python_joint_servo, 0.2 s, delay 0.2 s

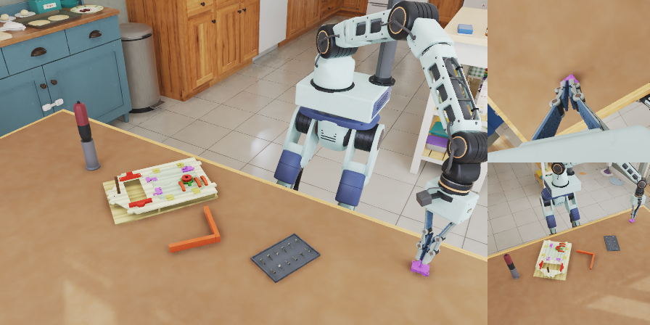R joints -52 62 -9 64 -2 50 68, 504 452 52, 16 -6 -99, -31 -95 1, 4. Torso joints 346. Base. Camera 1343 484 773, -71 -46 -54, -54 84 0
arm.servo_j([-0.914, 1.073, -0.156, 1.125, -0.036, 0.881, 1.182])
arm.gripper.move(0.004)
torso.move(0.346)
base.move(0.000, 0.000, 0.000)

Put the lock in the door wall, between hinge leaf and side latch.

arm.servo_j([-0.908, 1.033, -0.159, 1.156, -0.035, 0.889, 1.178])
arm.gripper.move(0.000)
